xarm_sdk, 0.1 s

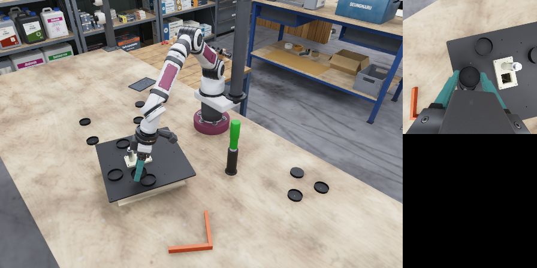R 494 160 136, 23 -18 -96, -59 -81 1, 51. Camera 798 796 810, -54 -58 -61, -74 67 1
arm.set_servo_cartesian([493.6, 159.7, 135.8, 179.6, -17.0, -35.9])
arm.set_gripper_position(545)

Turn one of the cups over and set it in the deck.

arm.set_servo_cartesian([513.2, 141.5, 125.2, 179.9, -23.6, -35.5])
arm.set_gripper_position(497)
